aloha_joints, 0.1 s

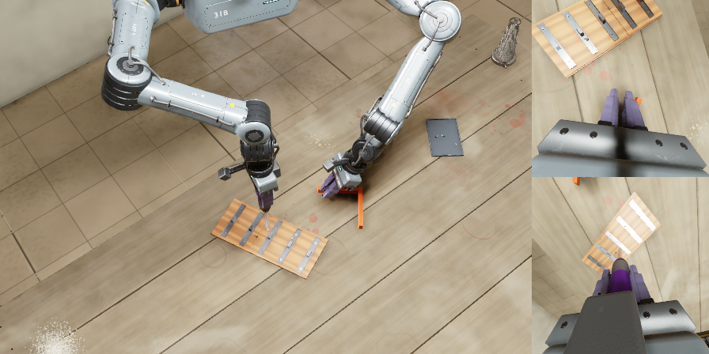R joints 97 20 -115 96 -66 4 68, 478 -92 231, 0 0 -100, 99 12 0, 33. L joints 73 37 -118 92 -30 8 -130, 418 101 76, -8 -52 -85, -100 6 6, 13. Torso joints 677. Base. Camera 1356 -250 1563, -57 11 -81, 28 96 -7
[1.275, 0.650, -2.065, 1.605, -0.526, 0.146, -2.275, 0.14, 1.693, 0.343, -2.009, 1.668, -1.159, 0.077, 1.194, 0.36, 0.677, 0.000, 0.000, 0.000]

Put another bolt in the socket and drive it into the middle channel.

[1.324, 0.717, -2.107, 1.680, -0.619, 0.070, -2.254, 0.10, 1.646, 0.370, -2.004, 1.577, -1.158, 0.068, 1.303, 0.00, 0.677, 0.000, 0.000, 0.000]
